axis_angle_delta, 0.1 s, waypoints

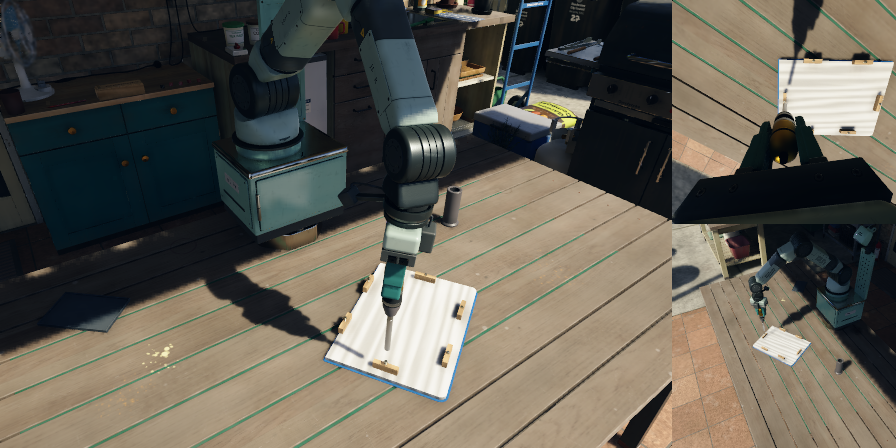R 510 -81 214, -6 -5 -100, -69 72 0, 32. Camera 930 -479 697, -69 47 -55, 56 83 1

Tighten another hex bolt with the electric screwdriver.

position: 0.0 0.1 0.1; gripper: 0.1
